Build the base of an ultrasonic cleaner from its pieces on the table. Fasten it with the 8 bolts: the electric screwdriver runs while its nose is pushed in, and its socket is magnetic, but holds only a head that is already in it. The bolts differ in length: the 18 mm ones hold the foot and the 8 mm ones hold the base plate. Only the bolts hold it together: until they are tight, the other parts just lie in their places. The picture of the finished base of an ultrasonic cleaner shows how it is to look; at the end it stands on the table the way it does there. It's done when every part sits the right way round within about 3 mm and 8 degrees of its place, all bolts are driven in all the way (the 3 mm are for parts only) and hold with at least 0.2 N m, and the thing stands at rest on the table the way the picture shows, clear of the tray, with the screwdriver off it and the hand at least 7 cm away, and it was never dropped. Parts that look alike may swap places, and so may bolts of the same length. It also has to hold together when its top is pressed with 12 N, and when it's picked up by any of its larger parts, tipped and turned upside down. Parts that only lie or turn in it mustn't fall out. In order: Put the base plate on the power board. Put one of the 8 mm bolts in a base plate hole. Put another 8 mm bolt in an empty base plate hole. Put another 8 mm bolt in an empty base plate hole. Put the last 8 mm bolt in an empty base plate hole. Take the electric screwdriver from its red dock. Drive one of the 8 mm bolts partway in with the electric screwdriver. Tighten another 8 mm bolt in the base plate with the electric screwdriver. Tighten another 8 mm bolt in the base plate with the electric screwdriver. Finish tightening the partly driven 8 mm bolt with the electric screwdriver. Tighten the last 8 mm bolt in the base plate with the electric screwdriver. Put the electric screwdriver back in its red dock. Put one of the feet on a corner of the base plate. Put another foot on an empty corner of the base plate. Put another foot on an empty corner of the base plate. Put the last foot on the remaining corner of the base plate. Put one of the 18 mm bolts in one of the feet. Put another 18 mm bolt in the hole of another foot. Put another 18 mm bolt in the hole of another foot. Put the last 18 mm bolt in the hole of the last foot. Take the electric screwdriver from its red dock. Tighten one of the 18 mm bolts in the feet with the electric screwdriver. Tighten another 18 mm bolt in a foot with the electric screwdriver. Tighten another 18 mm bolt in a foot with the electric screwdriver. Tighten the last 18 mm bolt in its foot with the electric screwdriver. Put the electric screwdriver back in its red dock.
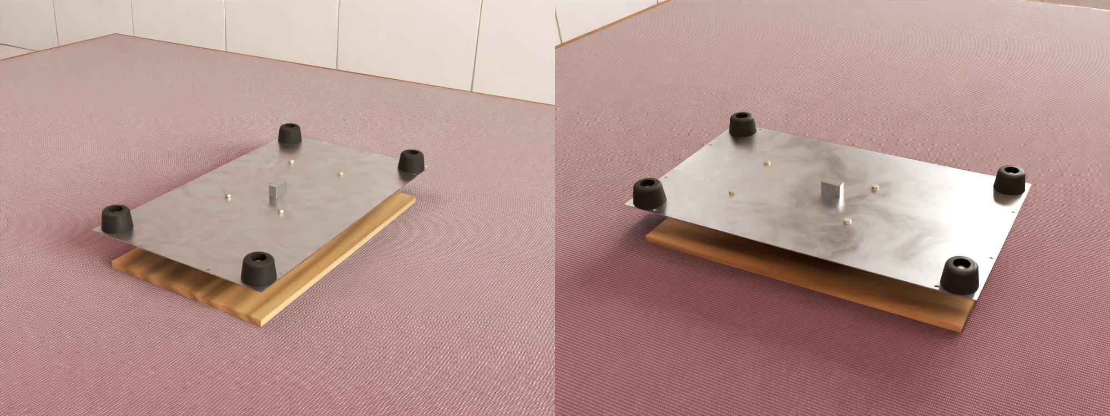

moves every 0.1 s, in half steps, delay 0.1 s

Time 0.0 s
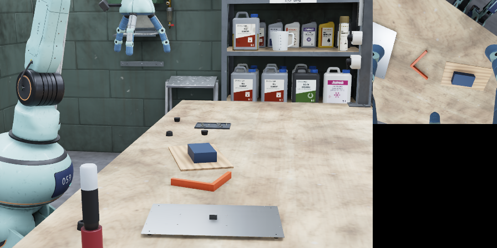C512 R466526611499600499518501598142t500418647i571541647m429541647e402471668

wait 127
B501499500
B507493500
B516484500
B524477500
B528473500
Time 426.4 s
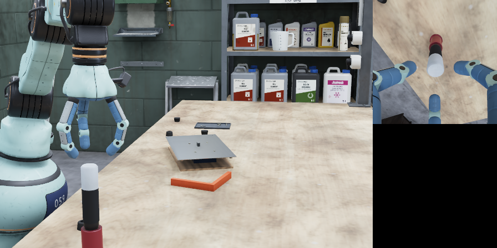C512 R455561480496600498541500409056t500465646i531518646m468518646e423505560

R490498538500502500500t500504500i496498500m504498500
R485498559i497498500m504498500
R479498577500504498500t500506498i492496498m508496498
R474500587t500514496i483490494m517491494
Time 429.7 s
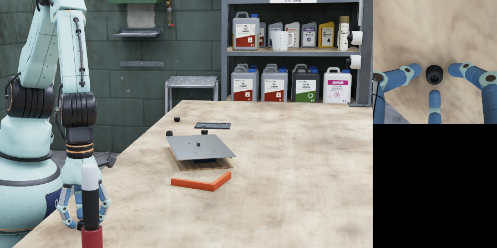C512 R439617530499600500535500406043t500470646i526515647m475515646e423487582

R500506500
hold
hold
Rt500505500i496498500m504498500
hold
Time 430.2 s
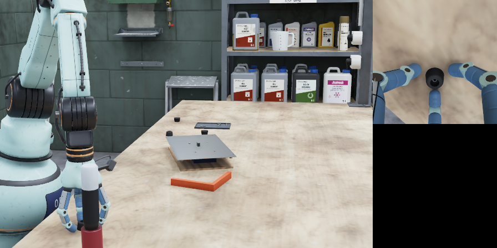C512 R439618530499600500535500406043t500470646i526515647m475515646e423487582

Rt500505500i496497500m504498500
Rt500505500i496497500m504498500
Rt500505500i496497500m504498500
Rt500505500i496498500m504498500
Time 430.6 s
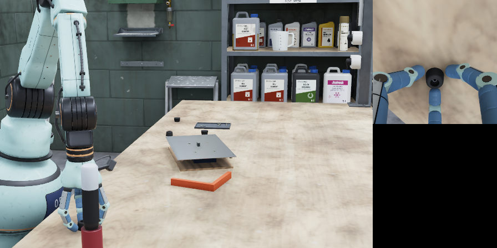C512 R439618530499600500535500406031t500477647i521512647m480512646e423487582

Rt500505500i495498500m504497500
Rt500505500i495498500m504497500
Rt500505500i495498500m504497500
Rt500502499i498499499m502499499
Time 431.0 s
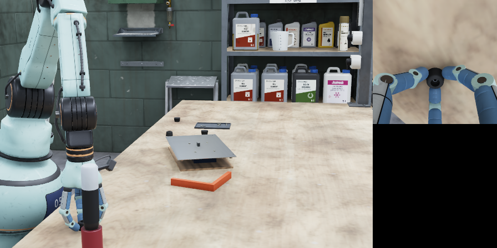C512 R439618531499600500535500406022t500482647i517510647m483510647e423487582

Rt500505497i494496496m506496496
Ri493495496m508495496
Rm507496496
Rt500505498i494496497
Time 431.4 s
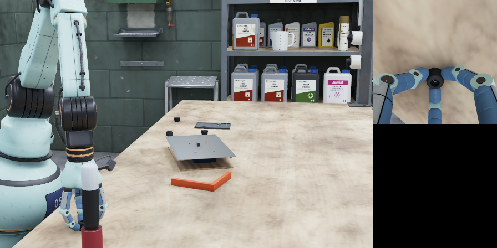C512 R439618530499600500535500406021t500482646i516509646m484510646e423487582

Rm506496497
hold
Ri493497497
hold
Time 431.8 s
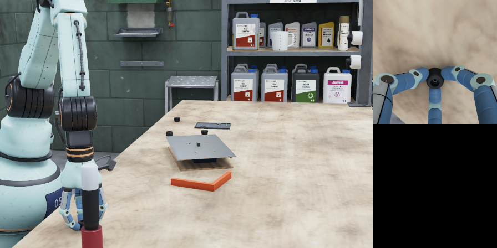C512 R439618530499600500535500406021t500482646i516509646m484510646e423487582

hold
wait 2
Ri494496497
hold
R500498500
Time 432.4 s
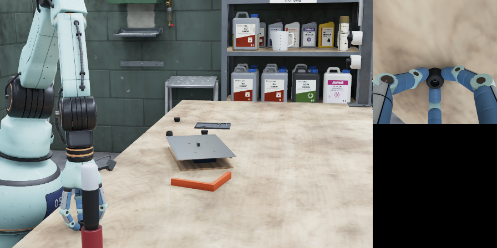C512 R439618530499600500535500406021t500482646i516509646m483509646e423487582

R500492500
R502484504
R507478514
R513474527
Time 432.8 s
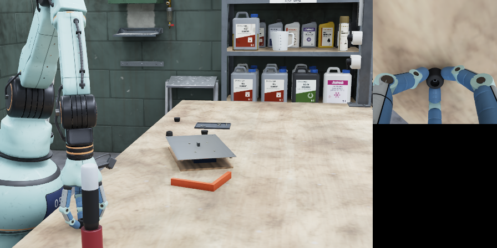C512 R440615531499600500535500406021t500482646i516509646m483509646e422485584

R524474547
R533476565
R540480578
R542484586
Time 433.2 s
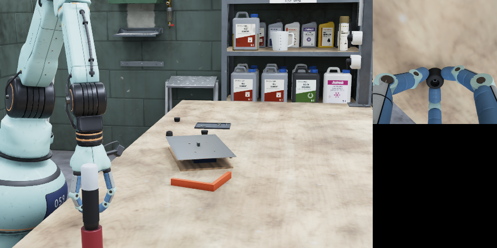C512 R446610543499600499535500406021t500482646i516509646m483509646e422480595

R540486588
R540486588
R542488586
R544488588
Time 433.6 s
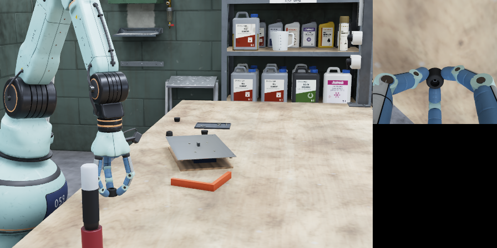C512 R455607561499600499535499406021t500482646i516509646m483509646e421477606

R544488588
R542488586
R542488588
R544486588
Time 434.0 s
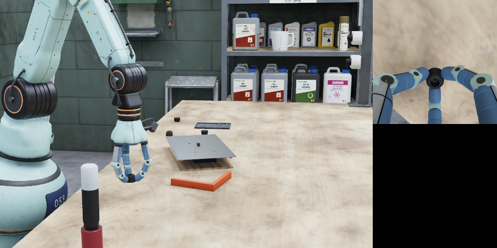C512 R464604581499600499535499406021t500482646i516509646m483509646e419475613

R542486586
R542486588
R544486590
R544486590
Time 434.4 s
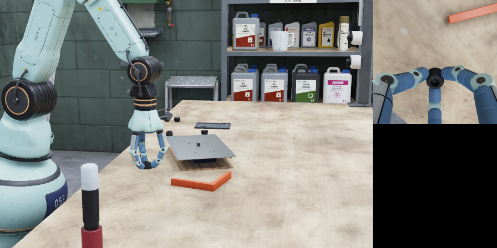C512 R473601600499600498535499406021t500482646i516509646m483509646e418474618

R544488590504502500500m506497498
R544492588
R542496584502500500500
R540502578
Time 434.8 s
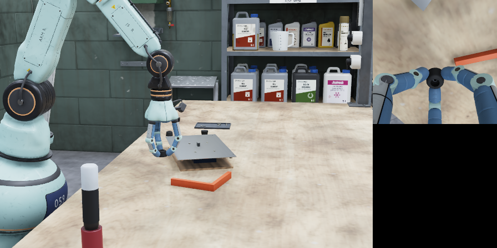C512 R483599620499600499534499406021t500482646i516509646m483510646e422475622

R533512569m506496497
R526518555
R518518535
R511514520
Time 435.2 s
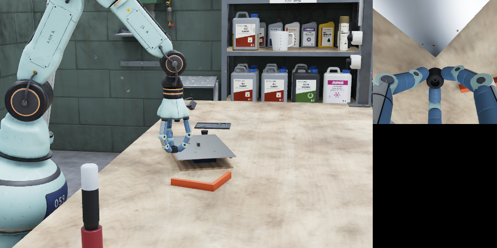C512 R490602633499600499534499406021t500482646i516509646m483509646e429478625

hold
hold
hold
R500500500
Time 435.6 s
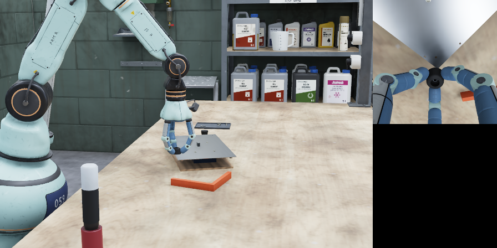C512 R490603635500600499534500406021t500482646i516509646m483509646e430479625

Rt500506497
hold
hold
hold
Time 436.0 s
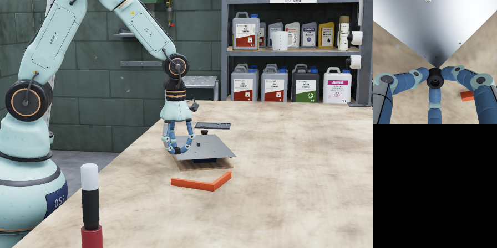C512 R491603635500600499534500406021t500482646i516509646m483509646e430479625

Rt500505498
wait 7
R502502502
R504504504
R510506510
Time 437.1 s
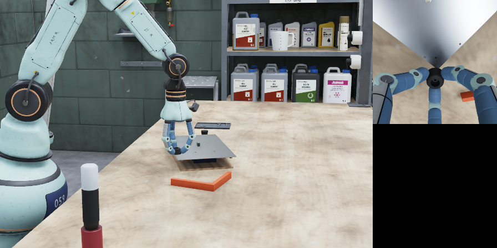C512 R491603635500600499534500406021t500482646i516509646m483509646e430479625

R517510515
R517514517
R513516513
R506514510
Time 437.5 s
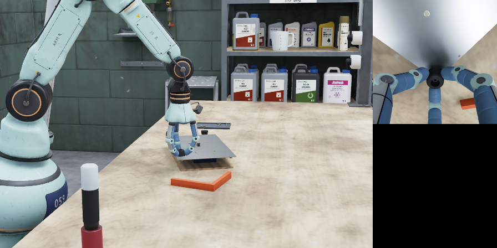C512 R494606638499600499534500406021t500482646i516509646m483509646e434481627

R504512504
R502508500
R500504500
hold
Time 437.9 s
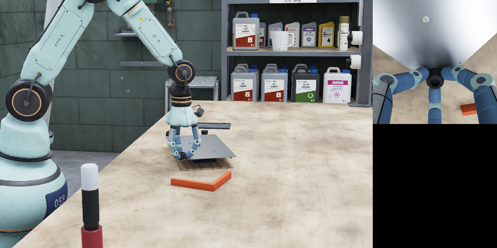C512 R495608639500600499534500406021t500482646i516509646m484509646e436482627

R500502500
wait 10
Rt500503499i497498499m503498499
Rt500501500i499500500m501500500
Rt500498500i502501500m498501500
Rt500496500i504502500m497502500
Rt500490500i508505500m492505500
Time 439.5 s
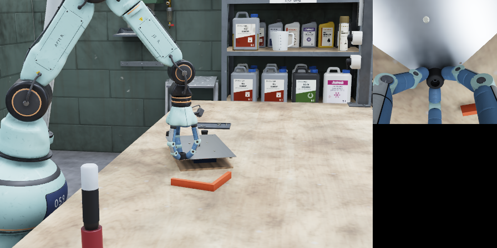C512 R495608639500600500534500406024t500481646i517510647m482510646e436482627

Rt500489500i509505500m491505500
Rt500490500i508505500m494504500
Rt500493500i506504500
Rt500498500i504503500m499500500
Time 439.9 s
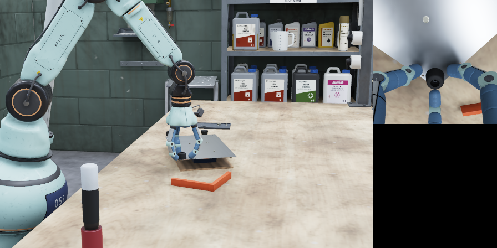C512 R495608639500600500534500406044t500469646i526515646m474515646e436482627

Ri502501500
Rt500504499i495497499m505497498
Rt500506499i492495498m507496498
hold
